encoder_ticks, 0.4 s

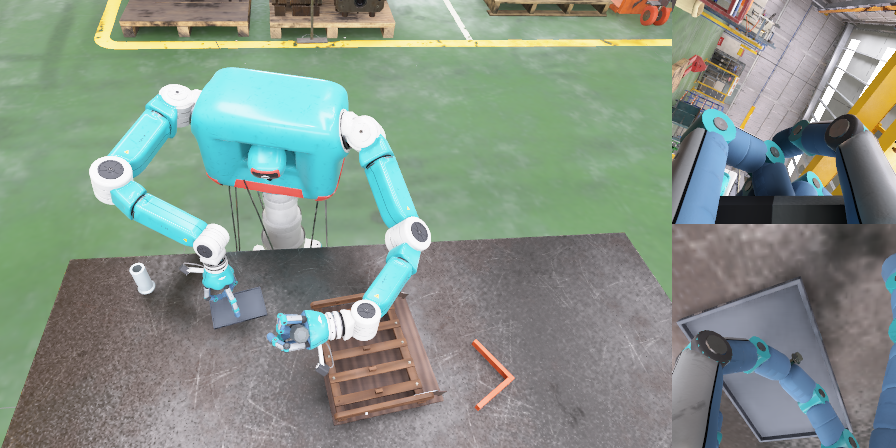R joints 88 29 -89 92 80 -71 -59, 465 -40 33, 14 2 -99, -79 61 -9, 0, tips 0 -5 111, 75 0 121, 0 6 111, -75 0 122. L joints 53 42 -32 67 -34 44 -6, 653 162 249, 41 -91 8, 88 42 22, 0, tips 0 0 113, 5 0 76, 0 -10 75, -8 0 75. Torso joints 371. Base. Camera 1047 340 1105, -65 -8 -76, -18 98 4
3050,2375,1033,3098,2959,1244,1379,0,0,-5,111,75,0,121,0,6,111,-75,0,122,2650,2525,1681,2815,1659,2551,1981,0,0,0,113,5,0,76,0,-10,75,-8,0,75,371,0,0,2048

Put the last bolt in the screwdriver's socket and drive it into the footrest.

3051,2386,1046,3177,2874,1223,1860,0,0,4,104,76,0,122,0,-11,95,-75,0,122,2711,2479,1579,2849,1649,2493,2124,0,4,-1,113,20,-3,17,5,-22,18,-21,-5,17,370,0,0,2048
